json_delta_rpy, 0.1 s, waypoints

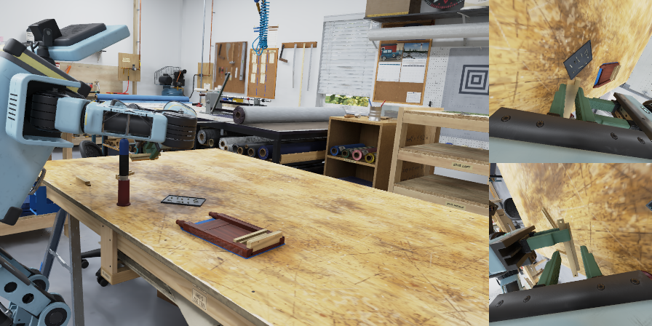R 498 -22 168, -1 71 -71, 1 -71 -71, 36. L 528 9 145, 0 -70 -72, 0 -71 70, 18. Base. Camera -291 -1409 447, 67 72 -19, 74 -67 6

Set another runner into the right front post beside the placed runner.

{"right": {"position": {"x": -1.0, "y": 3.3, "z": -3.2}, "rotation": {"roll": -0.8, "pitch": 0.0, "yaw": -0.3}}, "left": {"position": {"x": 0.1, "y": 0.0, "z": 0.0}, "rotation": {"roll": 0.3, "pitch": -0.2, "yaw": -0.1}, "grip": 0.00}, "base": {"forward": 0.0, "left": -0.4, "turn_left": 0.0}}
